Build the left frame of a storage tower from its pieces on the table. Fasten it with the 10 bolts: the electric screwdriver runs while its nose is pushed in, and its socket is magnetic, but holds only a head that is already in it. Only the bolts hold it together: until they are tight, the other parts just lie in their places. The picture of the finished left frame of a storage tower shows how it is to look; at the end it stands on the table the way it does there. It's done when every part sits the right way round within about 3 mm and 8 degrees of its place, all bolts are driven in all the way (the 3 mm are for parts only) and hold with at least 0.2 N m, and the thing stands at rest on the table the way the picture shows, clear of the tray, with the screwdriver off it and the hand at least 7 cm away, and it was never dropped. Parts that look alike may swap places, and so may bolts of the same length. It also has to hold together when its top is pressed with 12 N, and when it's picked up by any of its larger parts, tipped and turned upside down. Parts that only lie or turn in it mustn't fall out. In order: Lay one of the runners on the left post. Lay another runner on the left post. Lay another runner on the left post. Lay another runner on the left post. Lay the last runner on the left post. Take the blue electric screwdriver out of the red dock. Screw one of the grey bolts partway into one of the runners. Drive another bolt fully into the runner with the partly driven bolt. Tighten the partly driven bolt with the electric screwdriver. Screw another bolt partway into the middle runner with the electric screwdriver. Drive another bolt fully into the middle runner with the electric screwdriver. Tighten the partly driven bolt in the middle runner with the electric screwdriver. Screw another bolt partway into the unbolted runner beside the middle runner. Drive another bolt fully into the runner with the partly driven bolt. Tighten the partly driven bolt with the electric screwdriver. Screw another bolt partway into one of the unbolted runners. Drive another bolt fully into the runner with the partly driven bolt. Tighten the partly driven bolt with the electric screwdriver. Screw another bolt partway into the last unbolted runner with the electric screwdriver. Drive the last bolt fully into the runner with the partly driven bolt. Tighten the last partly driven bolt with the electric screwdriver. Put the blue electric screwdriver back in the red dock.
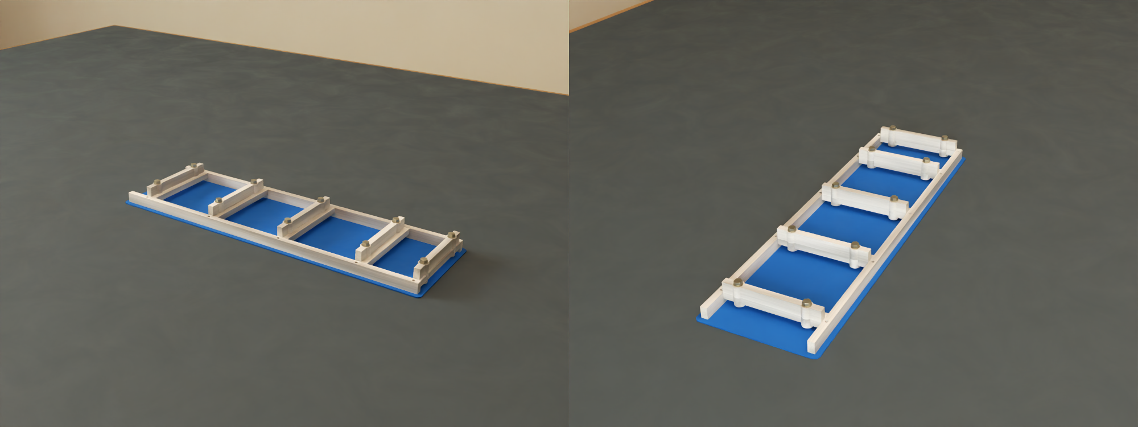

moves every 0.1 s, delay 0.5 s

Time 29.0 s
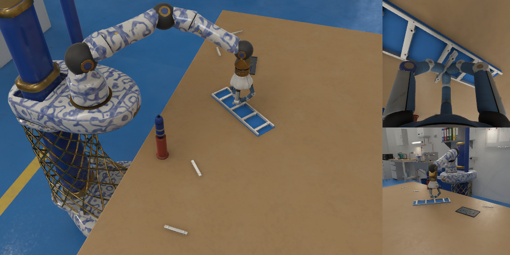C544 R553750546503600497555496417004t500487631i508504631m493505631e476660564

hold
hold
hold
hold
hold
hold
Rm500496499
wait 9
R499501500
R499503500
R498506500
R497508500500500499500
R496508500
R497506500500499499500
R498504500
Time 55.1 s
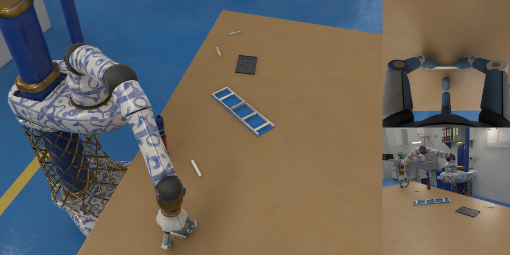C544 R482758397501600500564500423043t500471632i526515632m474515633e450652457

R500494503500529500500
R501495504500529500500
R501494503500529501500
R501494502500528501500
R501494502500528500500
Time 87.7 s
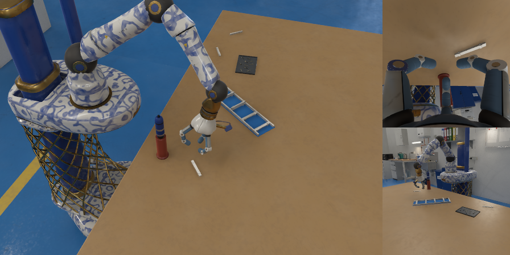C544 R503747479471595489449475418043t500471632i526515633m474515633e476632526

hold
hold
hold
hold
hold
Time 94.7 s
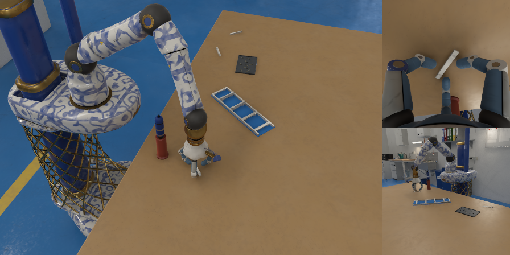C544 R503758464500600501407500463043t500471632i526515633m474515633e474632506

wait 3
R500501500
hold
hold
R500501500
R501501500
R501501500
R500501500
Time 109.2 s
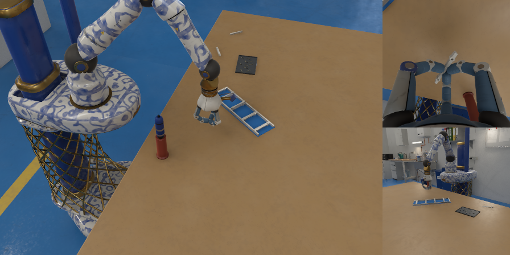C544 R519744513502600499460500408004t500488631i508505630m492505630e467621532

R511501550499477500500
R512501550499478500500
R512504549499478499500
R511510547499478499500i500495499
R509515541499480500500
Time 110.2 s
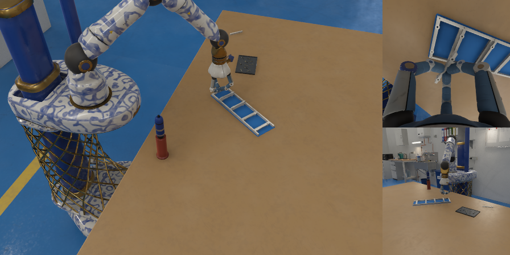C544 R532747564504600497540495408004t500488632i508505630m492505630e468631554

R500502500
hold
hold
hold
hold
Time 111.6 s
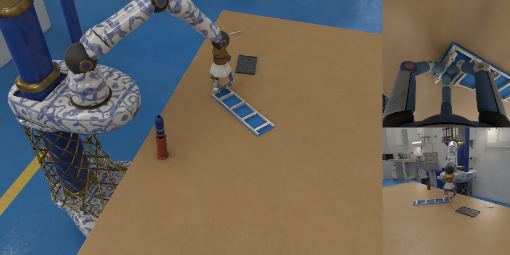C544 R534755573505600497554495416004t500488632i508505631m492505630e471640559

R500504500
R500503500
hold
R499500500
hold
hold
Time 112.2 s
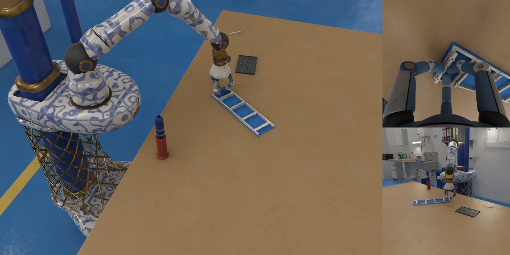C544 R534756573506600497554494416004t500488632i508505631m492505630e471640559

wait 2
R500500500i500496498
R500501500
hold
R501501499
R500500500t500505498i496498498m504498498
R500500500
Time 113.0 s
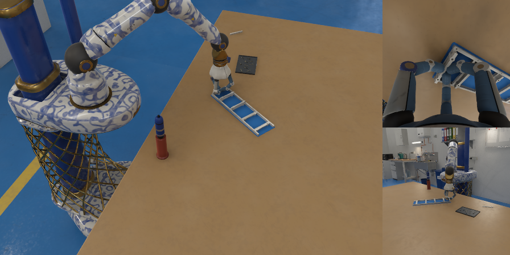C544 R534757573506600497554494416004t500488632i508505631m492505630e471641560

hold
Rt500505497i496497497m504497497
hold
hold
hold
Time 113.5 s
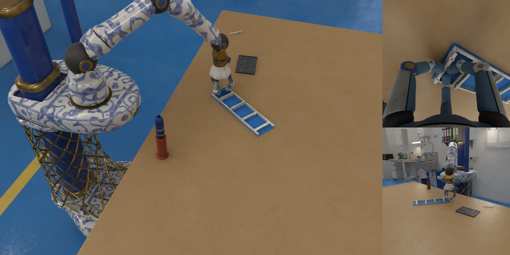C544 R534757573506600497554494416004t500488631i508505630m492505630e472641560

Rt500503499i498498499m502498499
Rt500501500i499500500m501500500
Rt500499500i501500500m499500500
Rt500497500i502501500m498501500
Rt500496500i503502500m497501500
Rt500496500i503502500m497502500
Rt500493501i506503501m495503501
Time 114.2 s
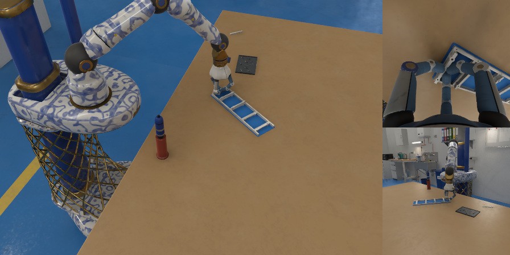C544 R534757573506600497554494416003t500489632i507505630m492505631e472641560

Rt500493501i506503501m495503501
Ri505502501m496502501
Rt500499500i503501501m497501501
Rt500501500
R500499500
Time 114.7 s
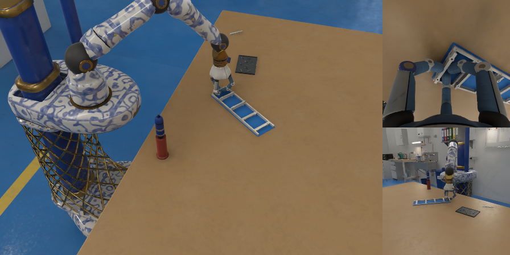C544 R534757573506600497554494416009t500486631i509507630m490506631e472641560

R500497500
R500495500
R500493500
R499491499
R499490500
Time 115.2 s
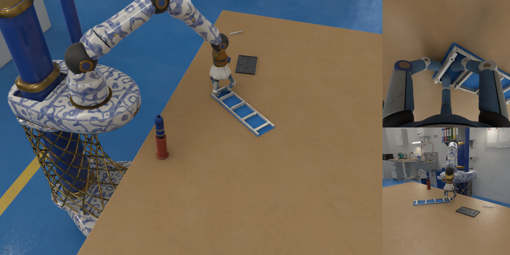C544 R534757573506600497554494416021t500480632i516509632m484509632e472641560

R500490500
R500493501
R500497500
R500499500
hold
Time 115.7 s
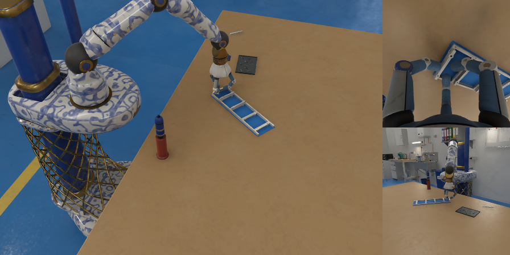C544 R534754573506600497554494416021t500481632i516509632m484509632e471639559

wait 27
B500502500
B500507500
B500513500
B500519500
B501524500
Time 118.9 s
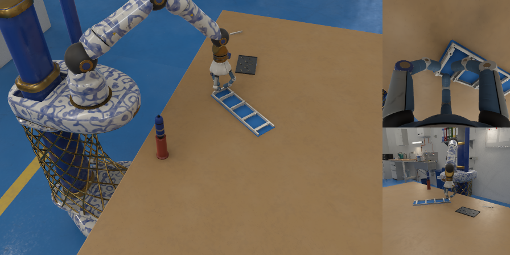C544 R534752573506600497554494416021t500481632i516509632m484509632e470638559

B501530500
B500535500
B500539500
B501543500
B501546500
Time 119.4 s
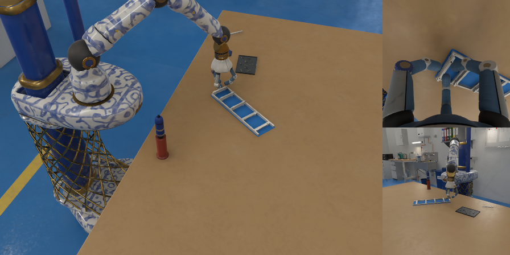C544 R536752578506600497554494416021t500481632i516509632m484509632e472638564

B501549500
B500550500
B501552500
B501552500
B501551500
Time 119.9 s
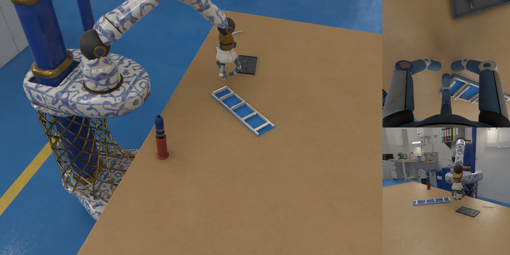C544 R543752597506600497554494416021t500481632i516509632m484509632e478638581

B500550500
B500548500
B501546500
B501542500
B501538500
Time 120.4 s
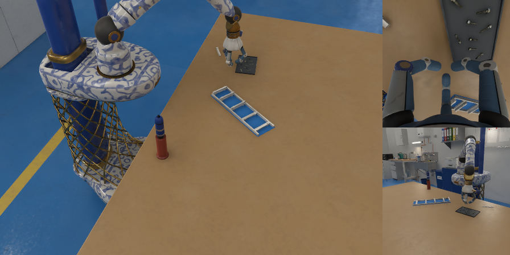C544 R553752622506600497554494416021t500481632i516509632m484509632e488638605

B500534500
B500529500
B500523500
B500517500
B500512500
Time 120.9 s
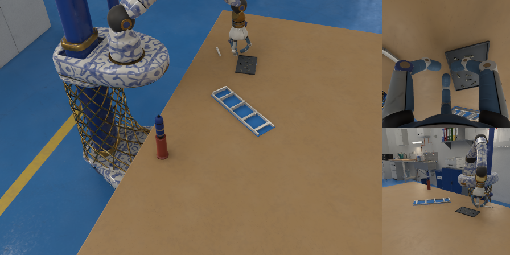C544 R562752644506600497554494416021t500481632i516509632m484509632e497638628

B501506500
B505507501
B512516501
B520526501
B521528501
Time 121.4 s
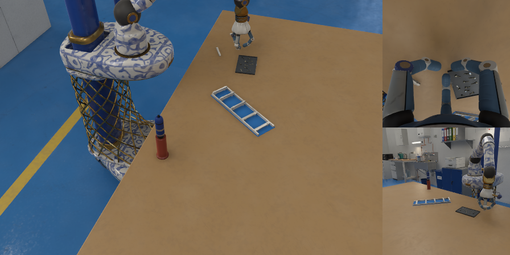C544 R566752656506600497554494416021t500481632i516509632m484509632e502638641

B516520501
hold
hold
hold
hold
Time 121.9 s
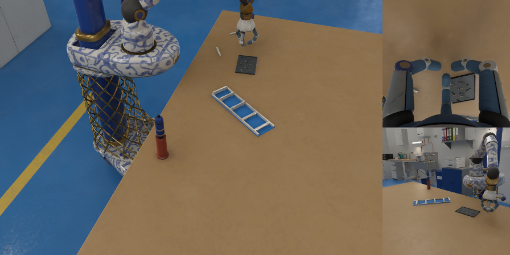C544 R573752661506600497554494416021t500481632i516509632m484509632e509638647

hold
hold
hold
hold
hold
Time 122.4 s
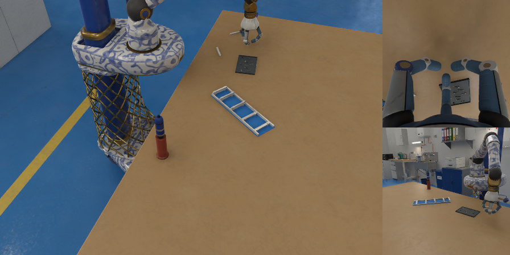C544 R578752664506600497554494416021t500481632i516509632m484509632e514638650

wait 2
R499499501t500496500i504502500m496502500
R497497505499498500500t500491501i509505501m491505501
R493494511497496499500t500491501i509505501
R488492521495494499500t500494500m494504500
R482491531492492499500
R478492539490489498500
R475495544489488498500
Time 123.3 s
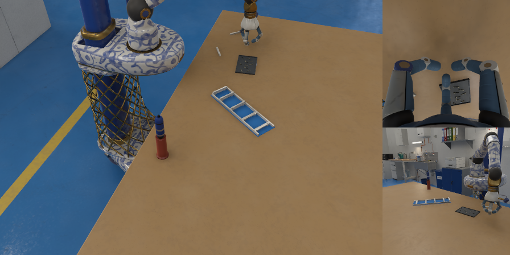C544 R578752665506600497554494416026t500478632i518510632m482510632e514638650

R475500545489488499500
R476504544489488500500
R479506539490489500500
R482505532492491500500
R488505522494494500500
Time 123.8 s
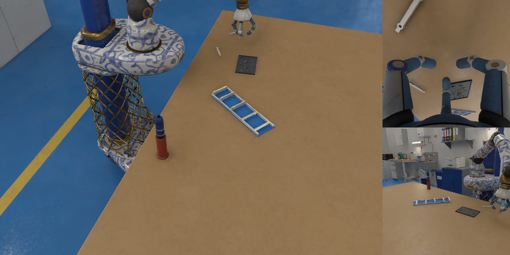C544 R570748679509598485566483426043t500470633i525515633m474515633e507637661

R493504514497496500500
R497502506499498500500
hold
hold
R500500500
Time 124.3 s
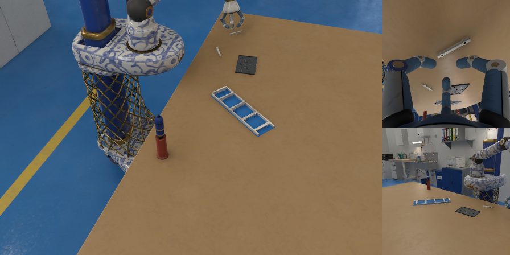C544 R560750699513595471578472444043t500470633i526515633m474515633e497646676

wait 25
R501500500500499501500
R502500500501497502500
R504501500504494504500
R506503500507489507500
R509504499509483509500
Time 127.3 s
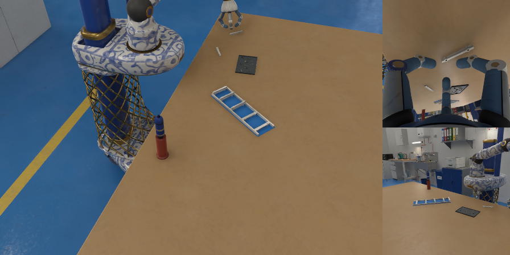C544 R558751701514594469579471446043t500470633i526515633m474515633e496649678

R512505499511479511500
R512505500513479510500
R511506500512481508500
R508506500510485506500
R505508501507491504500
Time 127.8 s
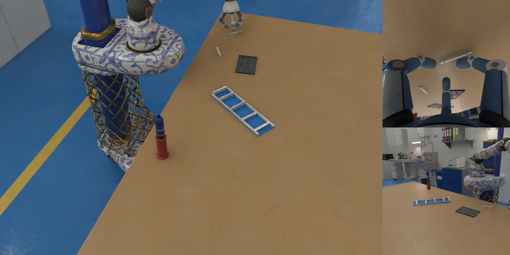C544 R560752701510597477587480455043t500470633i526515633m474515633e499648675

R502509500504495502500
R500510500
R500508500
R500506500
R500503500
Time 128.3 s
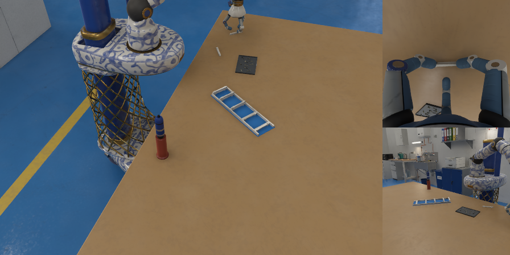C544 R565754702501600496598498482043t500470633i526515633m474515633e510647664

hold
hold
hold
hold
hold
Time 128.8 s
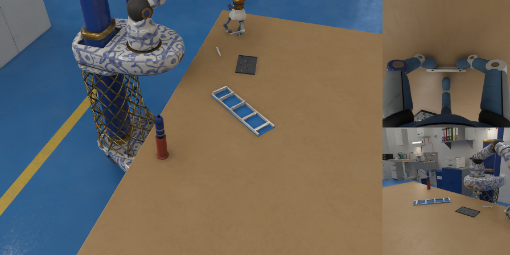C544 R565759702499600500599501487043t500470633i526515633m474515633e513650662

R500500499
R500501499
hold
R500501500
R500501500
R500501500
R500501500
hold
R500500500
hold
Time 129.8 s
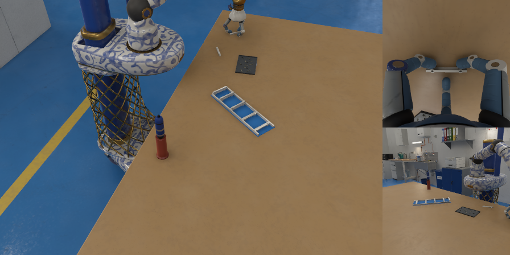C544 R566760702500600500599500487043t500470633i526515633m474515633e513650662

Ri501500500
hold
hold
hold
Ri500501500
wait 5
R500500498m500499500
R501500496
R503499493i500499500
R504497491
R504495491
R504493491m500501500
R503495494
R501499500
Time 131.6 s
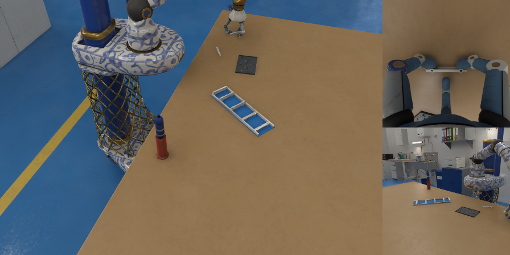C544 R566760701500600500599500487043t500470633i526515632m474514632e513650662

R499503503
R498506504
R499506500
R502503495
R504501491
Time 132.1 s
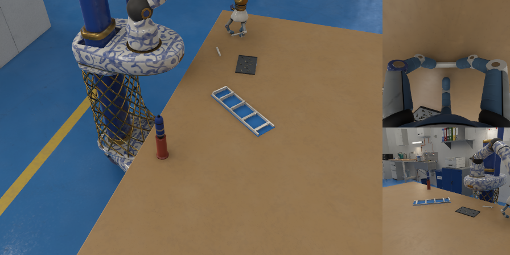C544 R568758697500600500599500487043t500470633i526514632m474515632e514648659

R504500490i500501500
R504498491
R504496491
R504495490
R503495490
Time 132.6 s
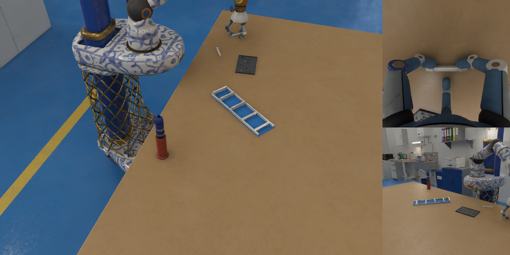C544 R568760697500600500599500487043t500470633i526514632m474515632e514650660

R503494491
R503492494
R501491498500506501500
R500493501500517501500
R499494503500526500500
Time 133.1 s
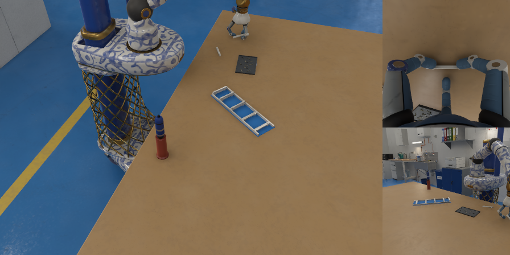C544 R570758692500600500599500487043t500470633i526515632m474515632e515648657

R499494502500529500500
R499494502500529500500
R499494502500529500500
R499494503500529500500
R498494503500528500500
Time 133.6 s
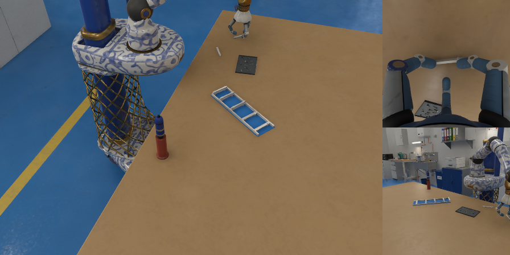C544 R571755690499600500596501471043t500470633i525515632m474515632e515645656

R499494502500528500500
R499494502500529500500
R499496502499523500500
R499498501499511500500
hold
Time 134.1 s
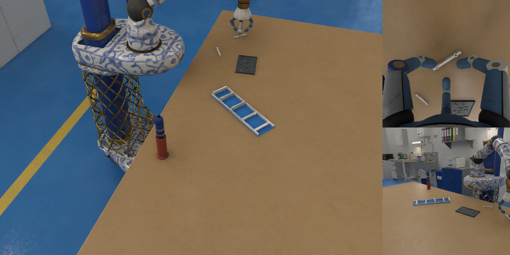C544 R570752692499600501568501427043t500470633i525515632m474515632e512644659

hold
hold
hold
hold
hold
